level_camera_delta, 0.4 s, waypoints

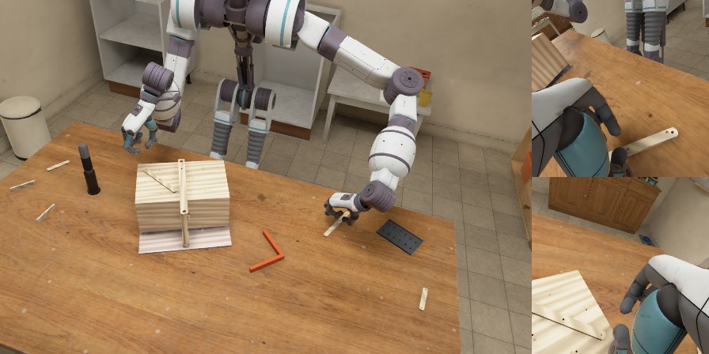R -348 903 1139, 7 100 -6, -70 1 -72, 8, tips 24 38 133, 26 78 136, 9 54 92. L 367 1115 1069, 5 100 7, 83 0 -55, 9, tips 24 -37 133, 26 -79 136, 9 -54 93. Base. Camera 1150, 6 65 75, 100 -8 0

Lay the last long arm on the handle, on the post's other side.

R500500500500500500499t500500500i500500500m500500500 L506532516504500505499t500500500i500500499m500500500 B500500500
